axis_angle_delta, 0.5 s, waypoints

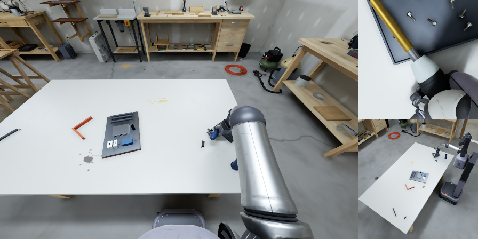R 587 -192 797, 43 80 -42, -35 -28 -89, 0, tips 14 55 98, 18 60 104, 4 33 102, -10 48 102. Base. Head 0 50. Camera 129 -2 1431, 65 0 -76, 0 -100 0

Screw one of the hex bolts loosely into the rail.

position: 0.2 -0.2 0.5; rotation: 0.78 -0.53 -0.32 6.1; thumb: 0.3 1.7 -1.1; index: 0.0 -0.7 -0.1; middle: 0.1 -0.5 -0.3; ring: 0.0 0.0 0.0
base: 0.0 0.0 0.0
